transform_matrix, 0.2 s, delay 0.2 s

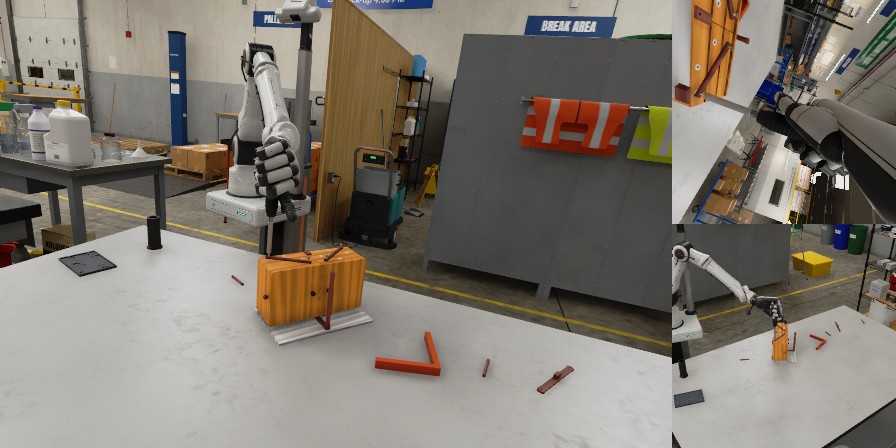R 588 549 310, 95 -4 -30, 5 100 5, 0, tips 91 136 113, 31 55 103, 8 51 79, -17 53 70, -42 61 68. Base. Camera 1132 1136 503, -80 -52 -30, -56 82 10
matrix: -0.302 0.055 0.952 0.588 0.061 0.997 -0.038 0.549 -0.951 0.047 -0.305 0.310; gripper: 0.000; thumb: 0.091 0.136 0.113; index: 0.031 0.055 0.103; middle: 0.008 0.051 0.079; ring: -0.017 0.053 0.070; little: -0.042 0.061 0.068
base: 0.000 0.000 0.000

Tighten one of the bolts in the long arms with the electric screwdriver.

matrix: -0.308 0.055 0.950 0.586 0.062 0.997 -0.038 0.548 -0.949 0.047 -0.311 0.309; index: 0.031 0.056 0.097; middle: 0.008 0.054 0.078; ring: -0.017 0.055 0.068
